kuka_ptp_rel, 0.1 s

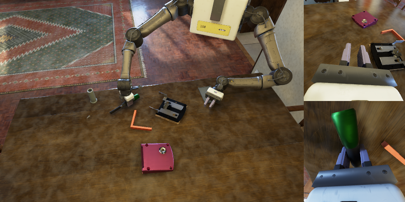R joints 66 41 -89 56 -95 70 -134, 602 -396 31, -5 2 -100, 50 87 -1, 29. L joints 46 40 -85 114 -26 -60 -91, 526 104 131, 93 -25 -29, -26 -97 0, 22. Torso joints 600. Base. Camera 1345 79 1095, -59 -24 -77, -36 93 -1

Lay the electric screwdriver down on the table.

R: PTP_REL {A1 -0.40, A2 -0.35, A3 -0.01, A4 -0.66, A5 0.02, A6 -0.42, A7 -0.30}
R: GRIP(17.9)
